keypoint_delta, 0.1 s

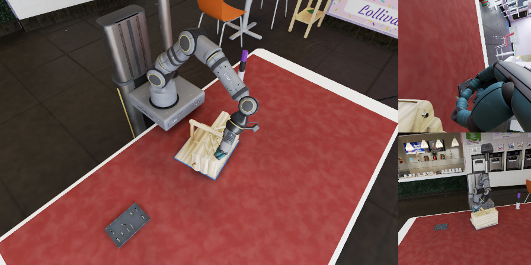R 79 742 480, -40 91 15, -33 1 -94, 0, tips 16 34 90, 16 46 91, 5 36 58. Base. Camera 946, 1 79 61, 100 -1 0

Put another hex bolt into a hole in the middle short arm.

R524510531463482497467482487t500500500i500500499m500500499
